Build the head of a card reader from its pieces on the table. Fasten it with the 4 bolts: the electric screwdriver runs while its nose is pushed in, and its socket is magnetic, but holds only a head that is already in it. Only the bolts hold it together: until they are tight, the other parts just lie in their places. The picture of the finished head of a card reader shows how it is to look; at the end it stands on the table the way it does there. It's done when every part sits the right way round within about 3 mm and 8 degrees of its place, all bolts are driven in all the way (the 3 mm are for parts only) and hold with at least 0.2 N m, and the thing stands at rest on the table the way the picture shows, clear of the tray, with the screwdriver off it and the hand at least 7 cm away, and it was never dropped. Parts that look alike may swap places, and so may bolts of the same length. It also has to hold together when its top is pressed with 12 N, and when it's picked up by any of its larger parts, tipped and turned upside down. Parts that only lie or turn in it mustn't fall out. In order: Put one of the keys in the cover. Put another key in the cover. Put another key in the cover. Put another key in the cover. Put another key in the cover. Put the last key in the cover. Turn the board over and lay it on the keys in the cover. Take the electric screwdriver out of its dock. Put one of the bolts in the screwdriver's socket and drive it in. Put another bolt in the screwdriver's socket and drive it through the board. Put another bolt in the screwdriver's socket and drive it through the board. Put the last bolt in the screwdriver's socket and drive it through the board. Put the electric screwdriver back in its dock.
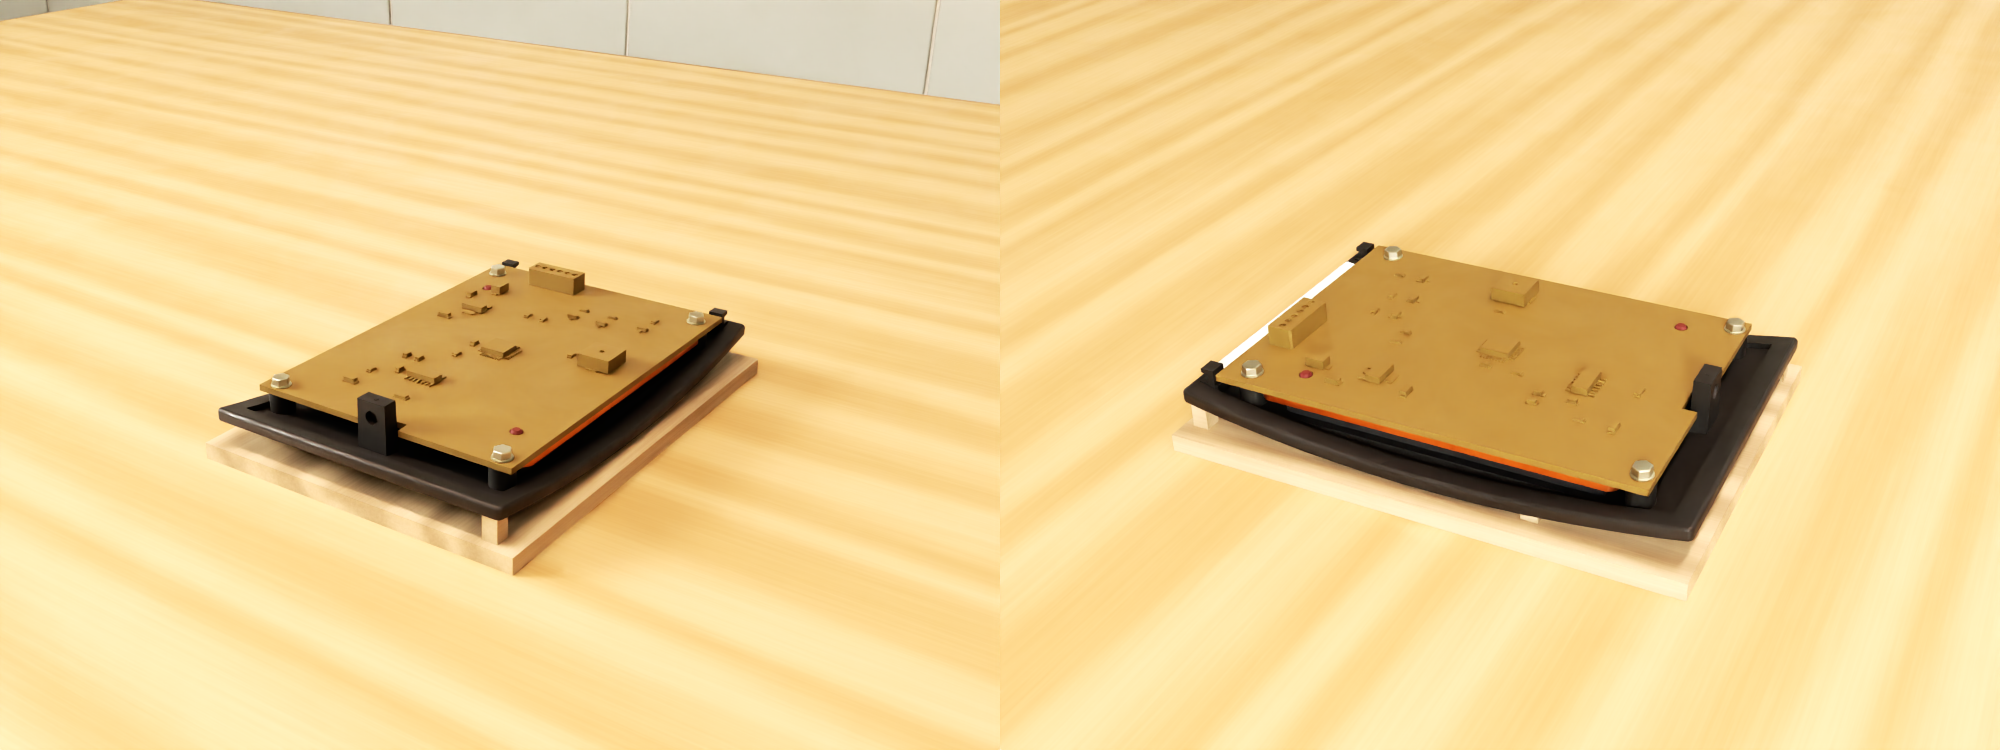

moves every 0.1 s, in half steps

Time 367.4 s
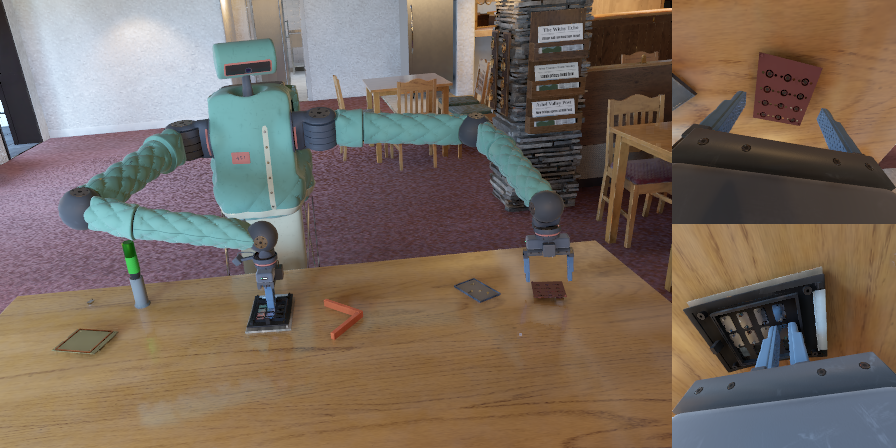C523 R440701592500600500502500600013e317617601 L639695587505599489596492474100e615612716

hold
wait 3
R498498501501500498500
hold
hold
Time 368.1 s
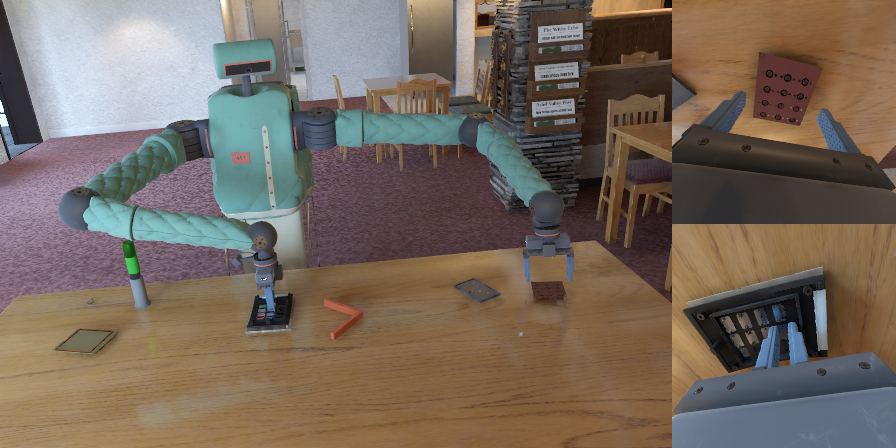C523 R440701592501600500502500600013e316617602 L639695587505599489596492474100e615612716

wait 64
R499498502500500500515
R499498502500500500504
hold
hold
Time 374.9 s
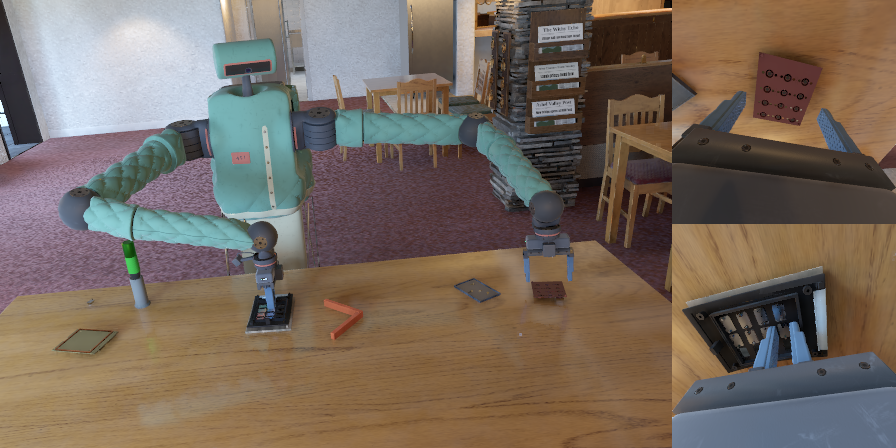C523 R440701592500600500502500600017e317617601 L639695587505599489596492474100e615612716

R498494501
R498488501
R497482503500494500500
R497472510500480500500
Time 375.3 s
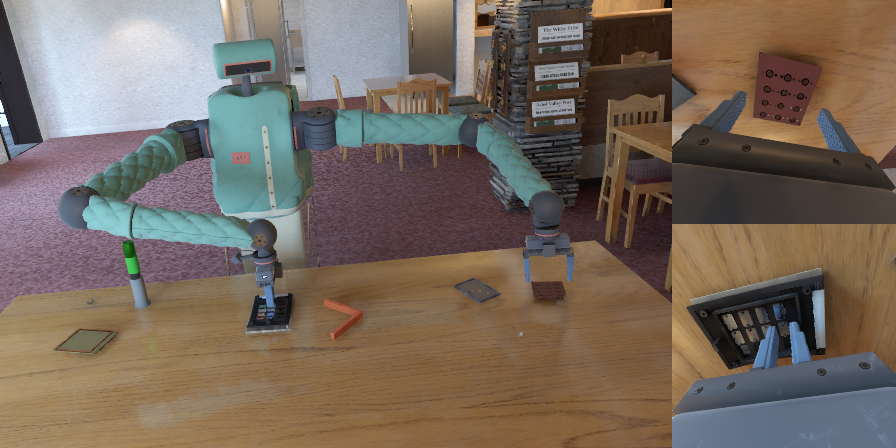C523 R440699592500600500498500600017e316617601 L639695587505599489596492474100e615612716

R495468515500464500504
R493472523500448500500
R491480531500436500500e503482497
R489484536500430500500 Le497510482
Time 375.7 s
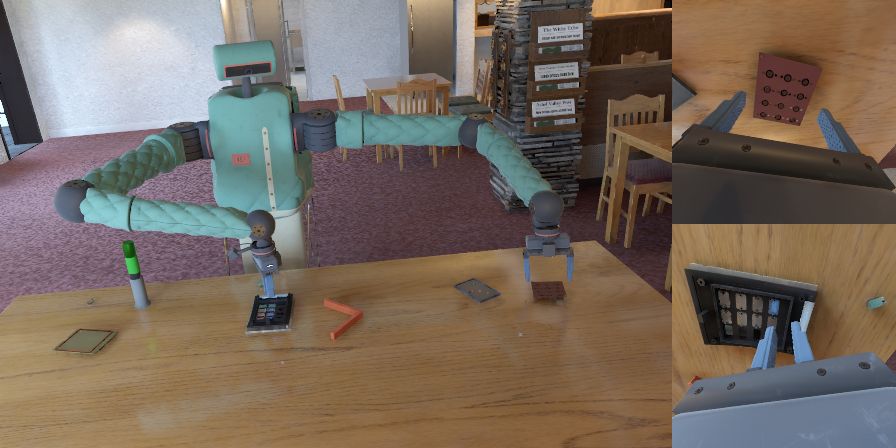C523 R438694598500600500458500591021e315612601 L638696588505599489596492474100e615613716

R489488536500430500500
R489490536500430500500
R488500540500430500500
R487498538500430500500
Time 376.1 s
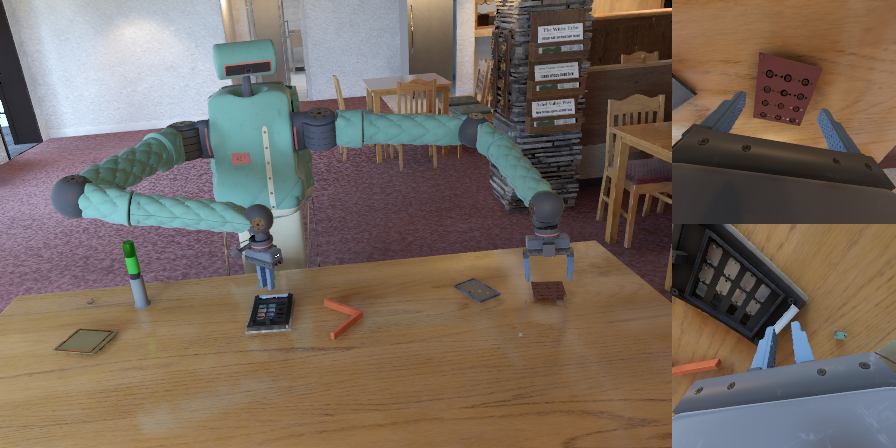C523 R436693606500600500418500558021e313608602 L639695587505599489596492474100e615612716

R487500538500430500500
R485502537500428500500
R487502538502430501500
R489504536502428501500e507492498
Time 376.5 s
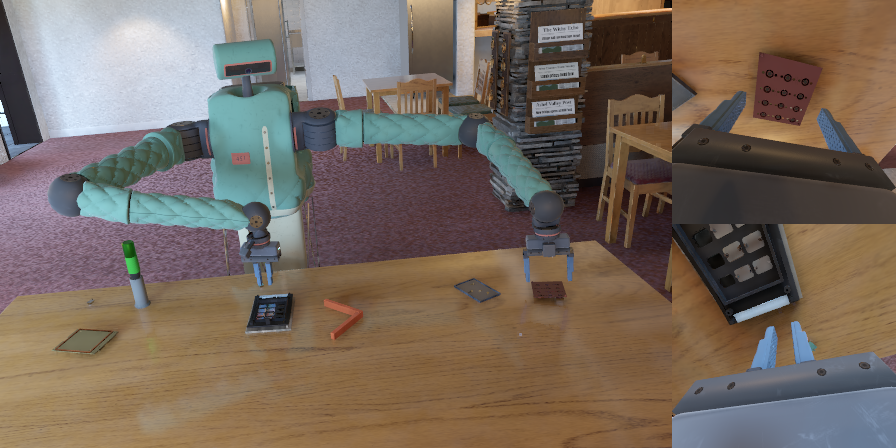C523 R433694613500600500400500508021e312607603 L639695587505599489596492474100e615612716

R491508537500430500500 Le497508482
R490512533500434500500e509498497
R490518526500440500500 Le496518484
R495506515500456500500
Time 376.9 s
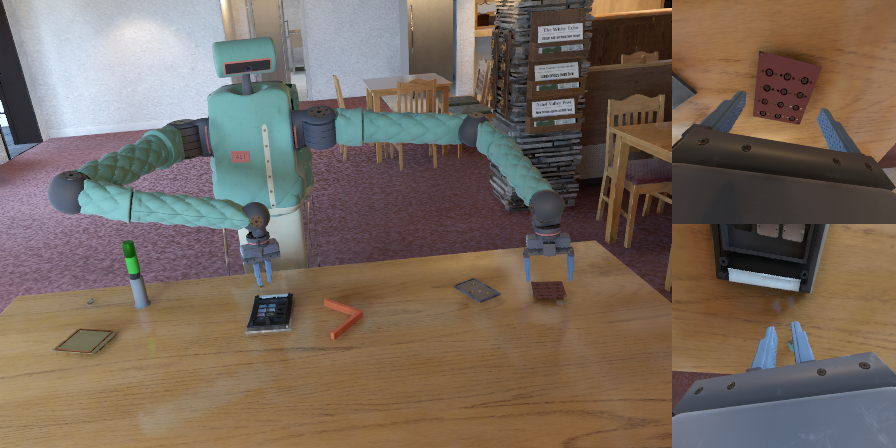C523 R432697619500600500408500462021e312605602 L639695587505599489596492474100e614612716

R496510513500474500500
R498500506500488500500
hold
hold
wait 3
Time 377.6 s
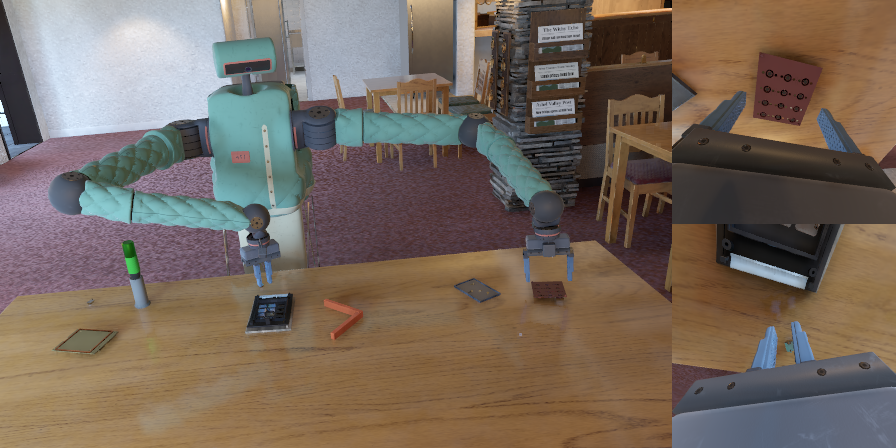C523 R432698620500600500411500454021e312606602 L639695587505599489596492474100e614612716

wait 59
R495500509
R490504518
R485510529
R480514538
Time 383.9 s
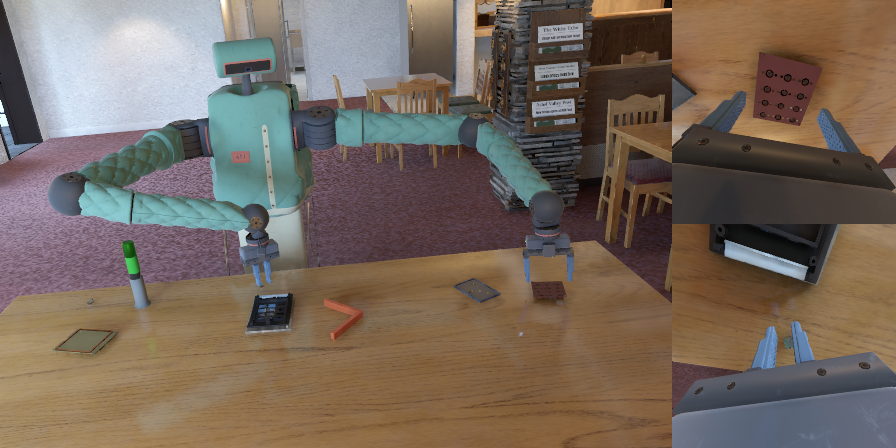C523 R430699623500600500411500454021e311607603 L639695587505599489596492474100e614612716

R478516539
R482514532
R490510518
R496506507
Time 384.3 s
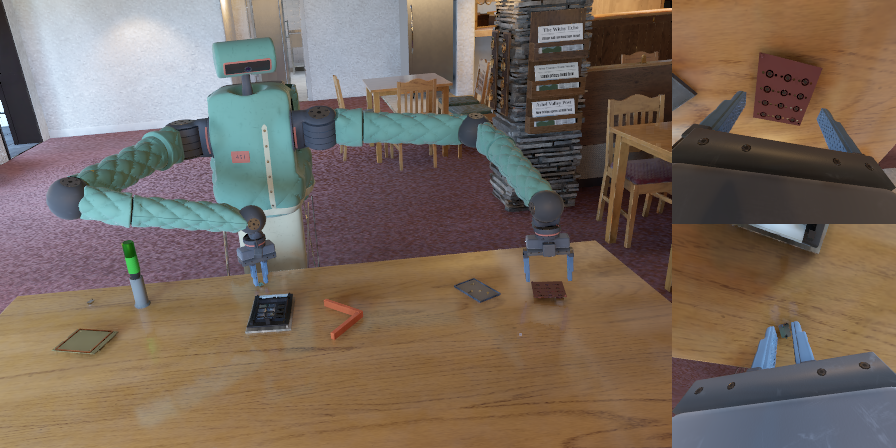C523 R427703629500600500411500454021e310610603 L639695587505599489596492474100e614612716

R497502503
hold
hold
R498498501
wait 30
R498500501
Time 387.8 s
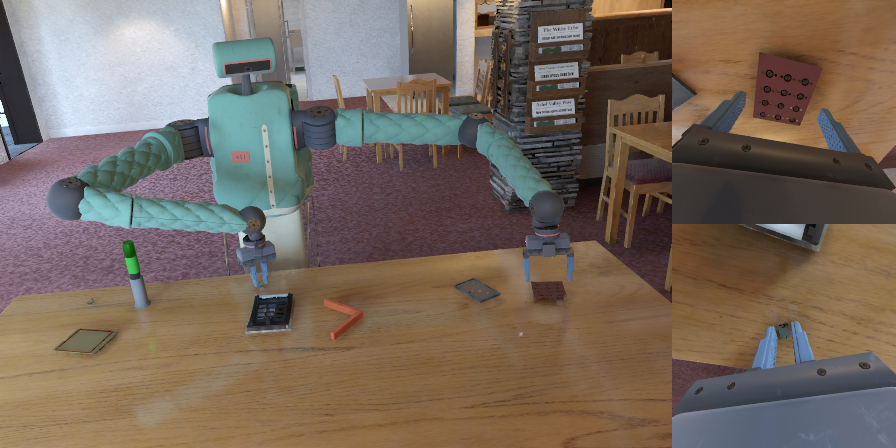C523 R427703629500600500411500454021e309610604 L639695587505599489596492474100e614612716

R498504501500500500495
hold
hold
hold
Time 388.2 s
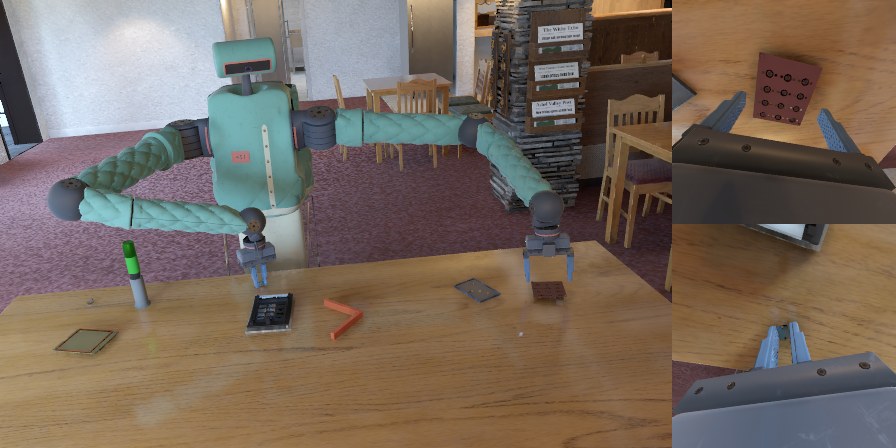C523 R427704629500600500411500454016e310611604 L639695587505599489596492474100e614612716

R497498503500500500495
Re507496496
R499498502498500499496 Le497508482
hold
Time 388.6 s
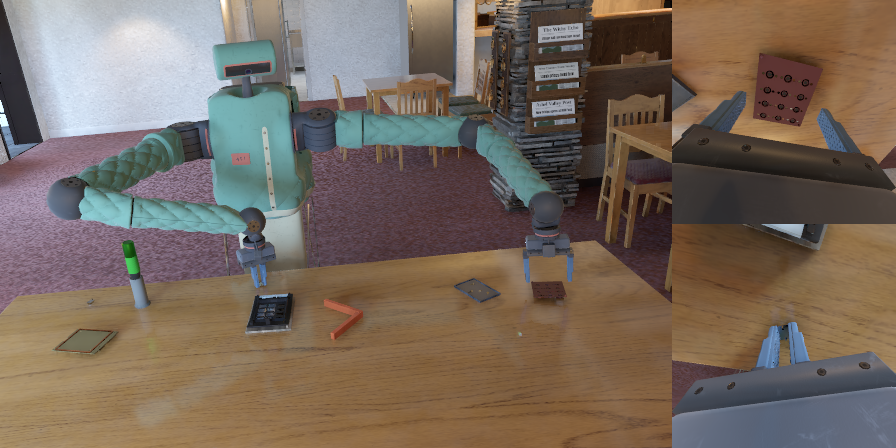C523 R426704629500600500411500454014e310610603 L638696588505599489596492474100e614614716

R500498500500500500496
R497502503501500498505
hold
R498496501500500500500
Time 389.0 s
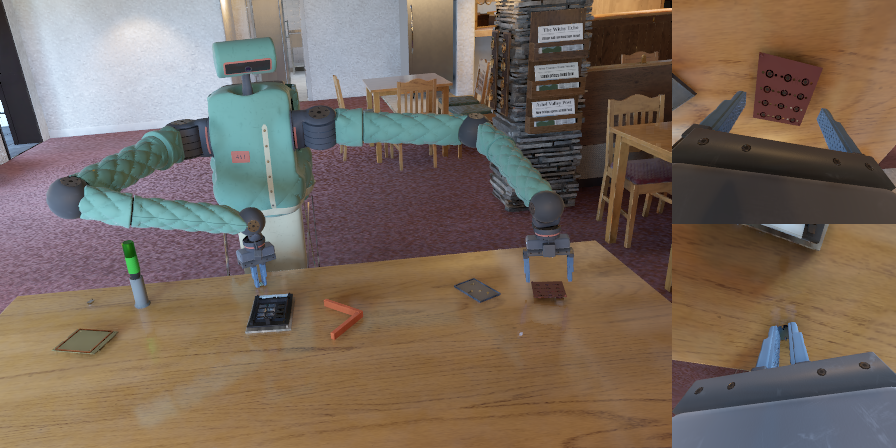C523 R427704629500600500411500454013e310609603 L638695587505599489596492474100e614613716

hold
hold
R499498502
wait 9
R498492501
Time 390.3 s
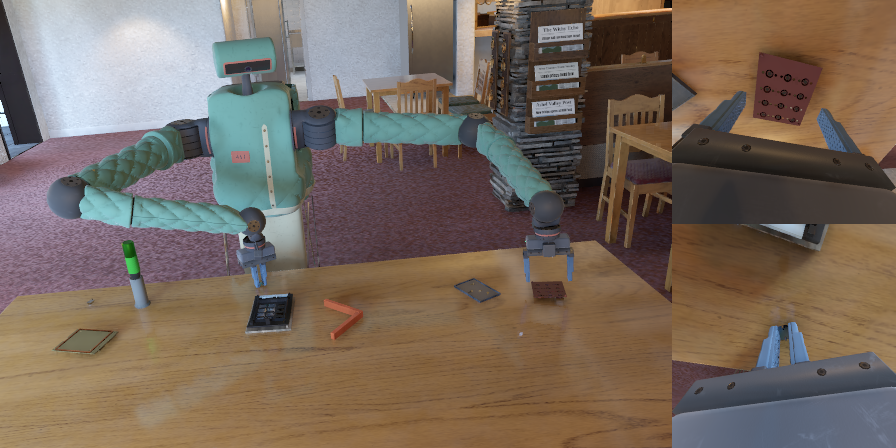C523 R427704629500600500411500454013e310609603 L639695587505599489596492474100e614612716

R498484499500504500500
R502472494500518500500
R506462487500534500500
R512458474500550500500
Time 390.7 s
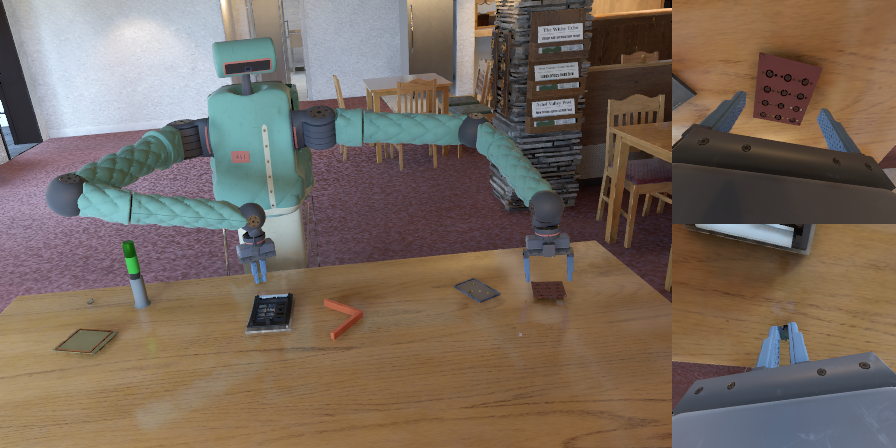C523 R427699628500600500406500467013e309607603 L639695587505599489596492474100e614612716

R517460463500562500500
R520466454500570500500
R522474448500570500500
R522480446498570499500
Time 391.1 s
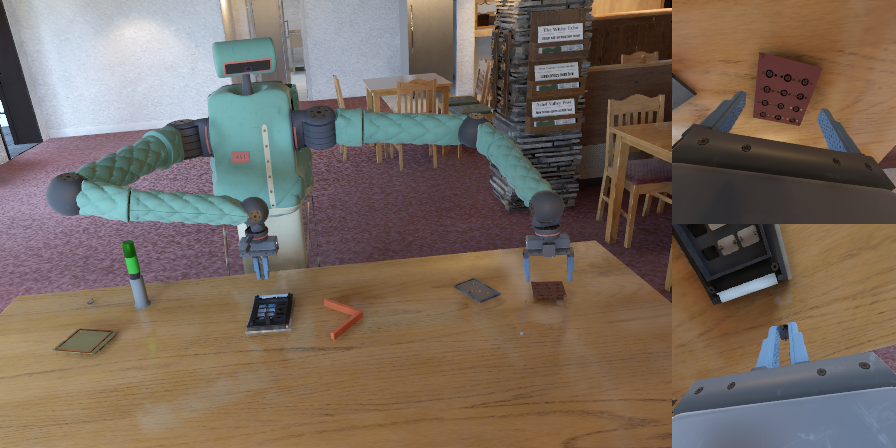C523 R432692618500600501401500516013e310607603 L639695587505599489596492474100e614612716

R520486446498570499500
R523490444498570499500e524506490
R525492445498570499500 Le497508482
R525492443500570500500
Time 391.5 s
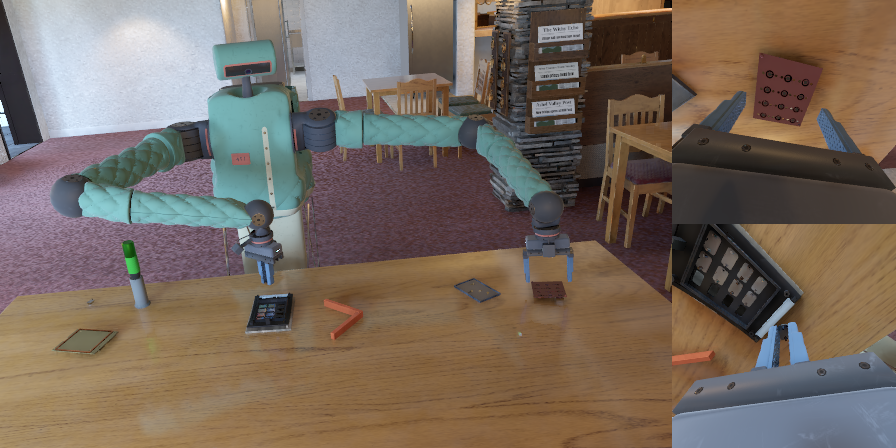C523 R437690606500600500423500563013e314608602 L638696588505599489596492474100e614614716

R523494444500570500500
R520506447498570499500
R523502444498570499500
R519510449498566499500
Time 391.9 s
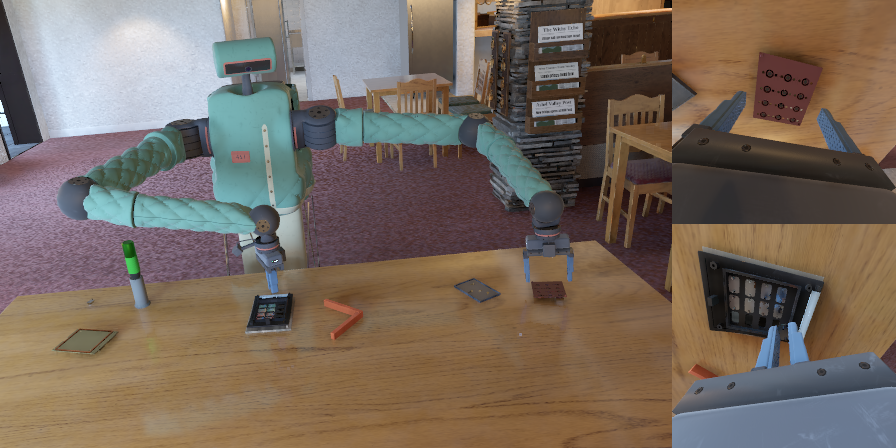C523 R442690595500600501459499591013e319610600 L638695587505599489596492474100e614612716

R517520457498562499500
R512526472498546499500
R507532483498530499500
R502526494500514500500
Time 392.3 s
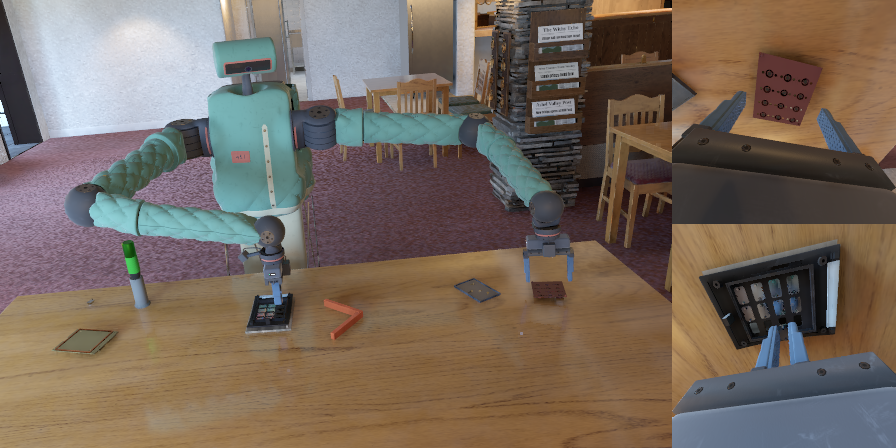C523 R446696586500600500500500600013e323615599 L639695587505599489596492474100e614612716

R498516499
R498506501
R497502503498500499500
hold
